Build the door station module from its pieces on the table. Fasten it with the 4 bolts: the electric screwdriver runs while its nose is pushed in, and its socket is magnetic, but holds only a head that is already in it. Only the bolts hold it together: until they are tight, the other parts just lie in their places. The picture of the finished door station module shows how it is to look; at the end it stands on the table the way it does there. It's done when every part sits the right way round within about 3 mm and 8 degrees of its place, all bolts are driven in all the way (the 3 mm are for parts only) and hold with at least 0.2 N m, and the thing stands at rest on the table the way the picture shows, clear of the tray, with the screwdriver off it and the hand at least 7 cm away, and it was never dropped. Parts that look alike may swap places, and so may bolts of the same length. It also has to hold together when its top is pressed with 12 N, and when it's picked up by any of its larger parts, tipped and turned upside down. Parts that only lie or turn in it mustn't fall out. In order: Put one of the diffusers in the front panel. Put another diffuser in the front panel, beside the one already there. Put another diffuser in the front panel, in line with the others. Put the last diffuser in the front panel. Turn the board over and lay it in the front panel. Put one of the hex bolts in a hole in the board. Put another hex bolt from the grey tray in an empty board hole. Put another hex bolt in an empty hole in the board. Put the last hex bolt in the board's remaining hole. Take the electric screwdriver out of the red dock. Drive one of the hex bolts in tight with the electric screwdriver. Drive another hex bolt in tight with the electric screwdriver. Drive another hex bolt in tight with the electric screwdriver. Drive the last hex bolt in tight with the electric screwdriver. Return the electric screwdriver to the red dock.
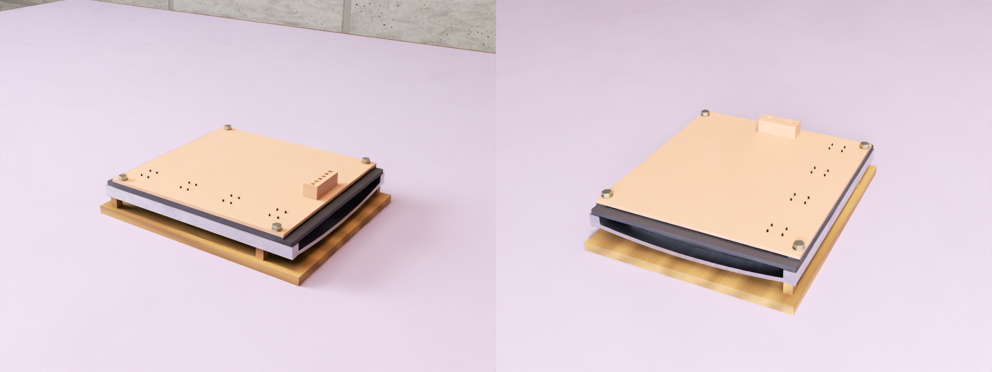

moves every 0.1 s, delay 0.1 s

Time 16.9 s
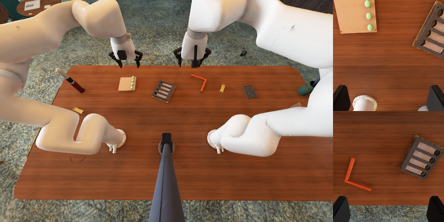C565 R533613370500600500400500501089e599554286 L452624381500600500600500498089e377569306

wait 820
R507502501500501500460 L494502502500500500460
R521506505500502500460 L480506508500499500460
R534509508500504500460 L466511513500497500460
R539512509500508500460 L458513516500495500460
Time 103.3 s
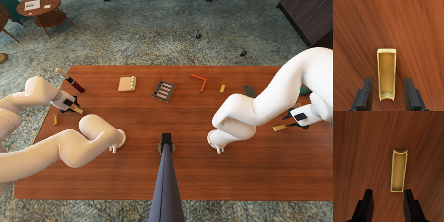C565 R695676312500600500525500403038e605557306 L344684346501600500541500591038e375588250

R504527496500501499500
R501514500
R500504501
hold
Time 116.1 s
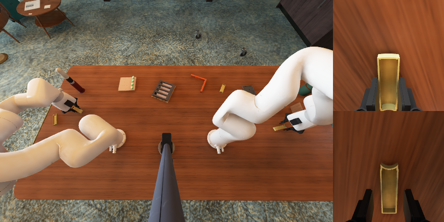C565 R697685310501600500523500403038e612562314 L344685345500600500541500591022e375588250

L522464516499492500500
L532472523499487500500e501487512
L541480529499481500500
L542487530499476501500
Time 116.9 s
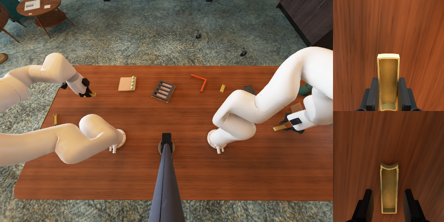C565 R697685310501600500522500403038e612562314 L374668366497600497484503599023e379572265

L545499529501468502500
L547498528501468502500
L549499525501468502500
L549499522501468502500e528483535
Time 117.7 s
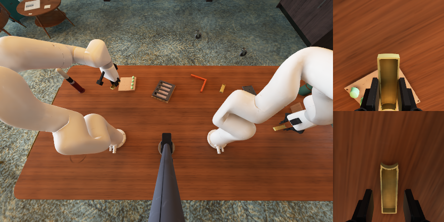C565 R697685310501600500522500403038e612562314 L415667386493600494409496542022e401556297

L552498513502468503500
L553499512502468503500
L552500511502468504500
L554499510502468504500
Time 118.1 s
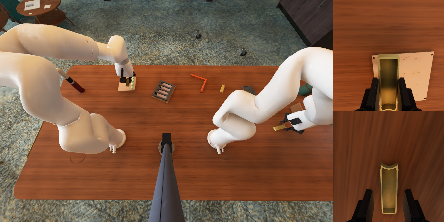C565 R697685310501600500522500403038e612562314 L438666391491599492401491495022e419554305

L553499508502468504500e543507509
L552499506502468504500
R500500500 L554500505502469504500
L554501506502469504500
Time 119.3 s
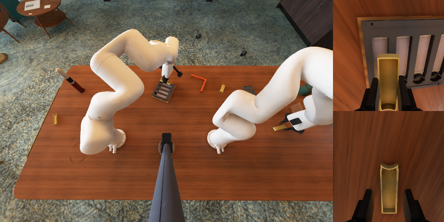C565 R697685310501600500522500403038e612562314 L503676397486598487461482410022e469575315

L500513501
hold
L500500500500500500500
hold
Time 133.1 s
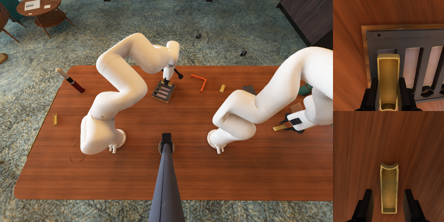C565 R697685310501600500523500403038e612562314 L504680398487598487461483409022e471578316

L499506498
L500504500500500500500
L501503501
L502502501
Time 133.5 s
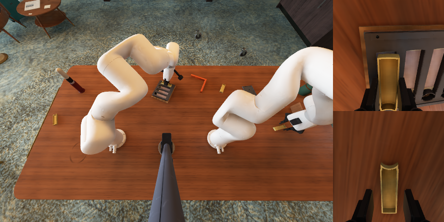C565 R697685310501600500522500403038e612562314 L504682397487598487461483409022e472578317

L502501501502500498500
L501501500505500495500
R499504499 L501502499507501493500
R498508498 L501502499507501494500
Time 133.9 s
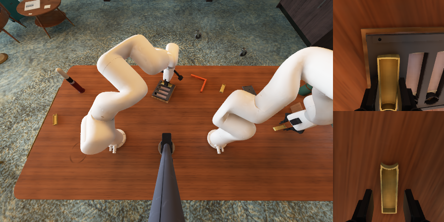C565 R697685310501600500523500403038e612562314 L504683398490599490461487409022e471577316

R497510498500500501500 L500502499506500494500
R499508500 L500502499505500494500
R500506500 L500503499
R500505500 L499502499501500499500
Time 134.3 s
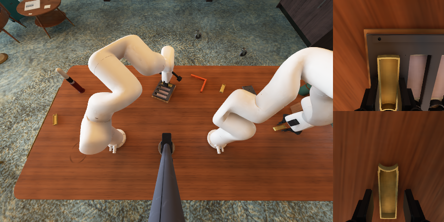C565 R696688309500600500523500403038e614563315 L504684397499600499459499409022e468573312

hold
R500501500
R500500500 L500501500
hold
hold
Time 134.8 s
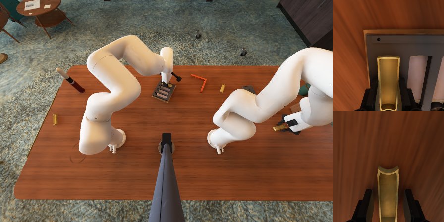C565 R696690309500600500523500403038e615563316 L504684397500600500459500409022e468573312

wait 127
R500500500500500500476 L500501500500500500514
L500501500500500500508
hold
hold
hold
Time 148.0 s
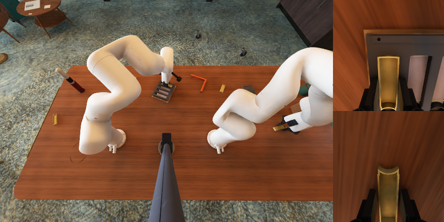C565 R696690309500600500523500403025e615563316 L504685397500600500459500409029e468573312

hold
hold
hold
hold
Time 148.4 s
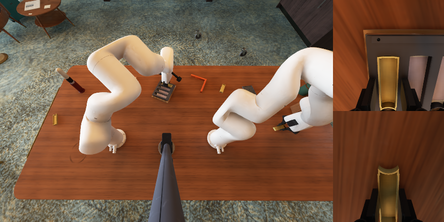C565 R696690309500600500523500403023e615563316 L504685397500600500459500409030e468573312

R500495500 L499495500
R500487500 L499487500500500500507
R499475503 L496474501e491490492
R494467509500499500500 L491465501
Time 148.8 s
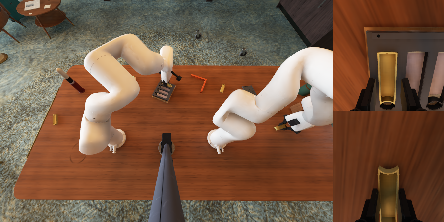C565 R696686310500600500522500403022e613562315 L504681397500600500459500409034e467572312

R486466519500497501500 L480461502500501500500
R477472529499495501500 L469462503
R472480537499493501500 L462464504499502500500
R471485541499491501500 L459467504499503500500
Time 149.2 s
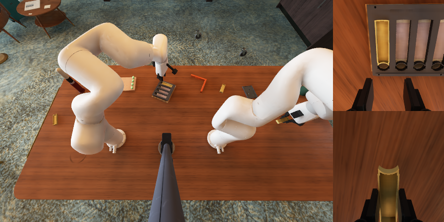C565 R689673319500600500528500404022e602556304 L494665398500600500458501409037e457564308

R469490542499488502500 L456469505500504501500
R469493542499485501500 L456472503500504501500
R468495543500483501500 L455473503500504500500
R470496543500483501500 L453475503499505500500
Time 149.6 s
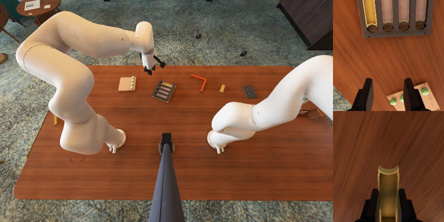C565 R676669337499600499546499411022e597554295 L475652400500600501453501412037e440557306

R468498544499482502500 L452475503499506501500
R467499544499481502500 L451474505500506501500
R469499542500481502500 L452475504500505501500e454501497
R469499543500481502500 L454476504499505500500
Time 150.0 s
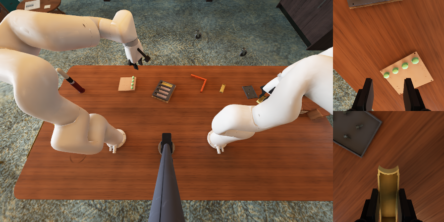C565 R663668356497600497568500427022e595554296 L455641402500600501446501416037e419554305

R468499545500481502500 L452476504499505500500
R468500541500482502500 L454477504500506501500e473504494
R466499539501482502500 L453477505500506501500
R462499539500481502500 L452476504500505501500
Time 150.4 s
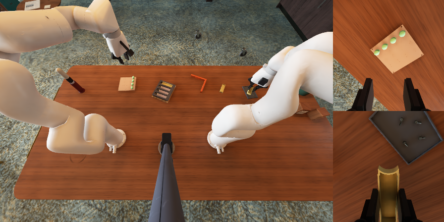C565 R649668374495600496586502448022e594554303 L435632404500600500439500421037e404555303

R462500535500482502500 L452478501499505500500e481505493
R460499533501482502500 L451481499499505500500
R457499530501481502500 L448484497500505500500
R453500528500481502500 L450487494500506501500e482507490
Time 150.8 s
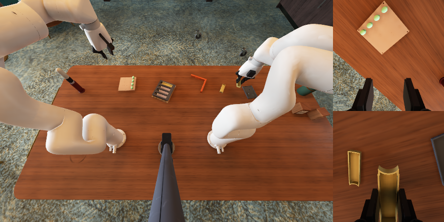C565 R632667390494600495596505474022e591555310 L413623404500600500433500425037e395558300

R453500523500482502500 L450491491500506501500
R451500519500482503500 L450495488500505500500
R450498514501482503500 L450499484500505500500e483509484
R447499509501481503500 L451503480499505501500
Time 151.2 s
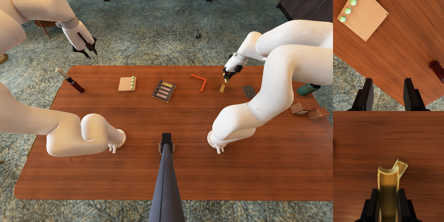C565 R611667399492599493600508501022e588556313 L392620400500600501427501431037e387561294

R447499505501481502500 L453508476499506501500e483512479
R448499503501481502500 L455510474500506500500
R448499500501482503500 L456514472500505500500
R448499496500482503500 L461517471500506500500e488514474
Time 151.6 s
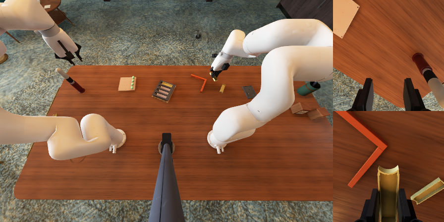C565 R588667401491599492595511530022e585556313 L371623390500600500422501438037e380566285

R449499494500482503500 L464520470500505501500
R448498493501481503500 L464522468500505501500
R448499492501482503500 L467524467500506500500e493516473
R447499492501482504500 L466526465499505500500
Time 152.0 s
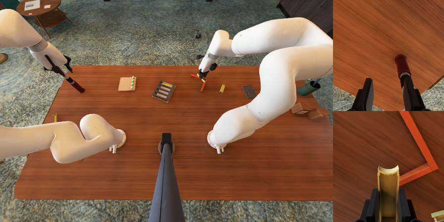C565 R566666399490599490583514554022e582556311 L355632377500600501417500445037e375572273

R447500492501481504500 L466526465499505500500
R447499493501481503500 L468525466500506501500e498517474
R446501492501482503500 L467526465500505501500
R449501492502484503500 L470527467500505500500
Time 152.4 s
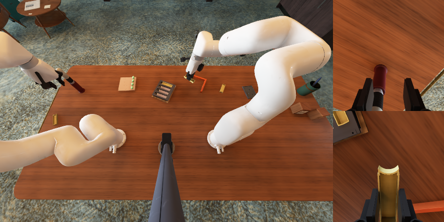C565 R543666396488599488564517575022e578556312 L341643362500600500413500452037e374579262

R449503492501485503500 L468526467500505500500
R447504492501487503500e482506508 L467527466500505500500e500517481
R449506493501490502500 L469526468500505500500
R448508493501492502500 L469529467500504500500
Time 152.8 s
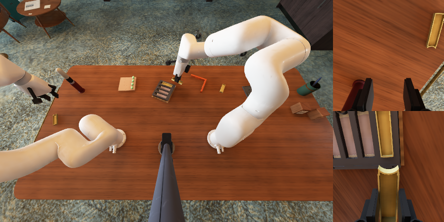C565 R521668392487598487546518587022e572558315 L327655348500600500409501459037e374586253

R454516493501494501500 L470530470500503501500
R461523493501497501500 L471533470500502501500
R476526495500499501500 L473535472500502501500e497518489
R490523499 L475538474500502500500
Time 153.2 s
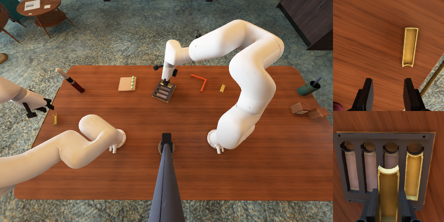C565 R502675389487598487539517590022e564562321 L314668335500600500407500463037e374592248

R500515502 L483539481
R500506500 L492535492
L498523499
L499510500
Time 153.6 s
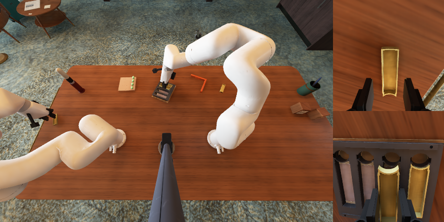C565 R501681390486598487539518590022e561565324 L308684328501600500407501464037e371599245

R501500500
hold
hold
hold
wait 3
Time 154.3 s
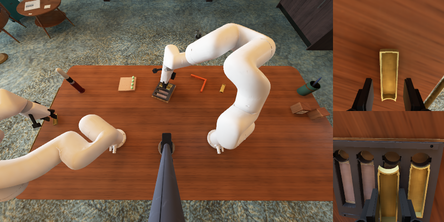C565 R501681390486598487539518590022e561565324 L308685328500600500407500464037e371600245

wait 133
R500501500500499500500
R500503500
R500506500
R500506500
R500504500
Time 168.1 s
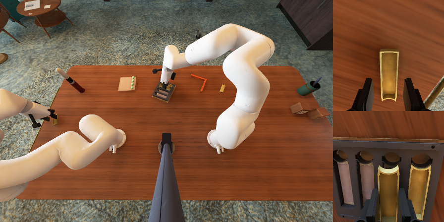C565 R501682390486598487539518591022e561565324 L308685328500600500407500464037e371600245

R501502501
R502501501501500499500
R502502500503500496500
R500502499506500494500 L500502500
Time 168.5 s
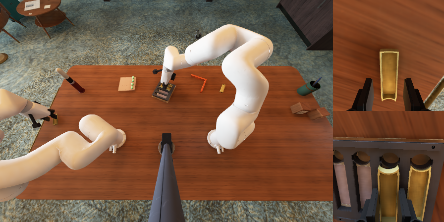C565 R502683390487598487539517591022e561566325 L308685328500600500407500464037e371600245

R500502499507500494500 L500505500500500501500
R501502499506501494500 L500508500
R501503499505501494500 L500509500
R500503499505500495500 L500508500
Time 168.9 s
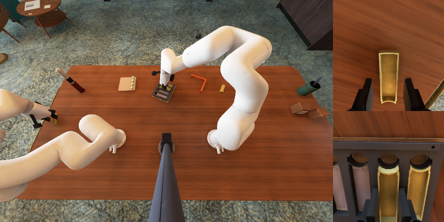C565 R501684390495600496540506591022e559565322 L308687328499600500407499464037e371600245

R500503499 L499505500
R500502500 L499504500
R501502500
hold
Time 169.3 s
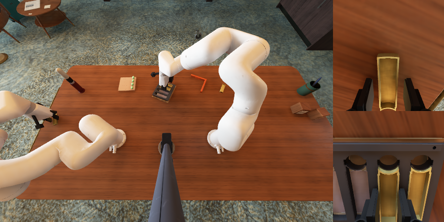C565 R501685389500600500540500592022e557565321 L307689328499600500407499464037e370601246

hold
hold
hold
hold
hold
hold
hold
hold
hold
hold
hold
hold
hold
hold
hold
hold
hold
hold
hold
hold
hold
hold
hold
hold
hold
hold
hold
hold
hold
hold
hold
R500501500
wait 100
R500501500500500500514 L500500499500501500476
R500501500500500500508
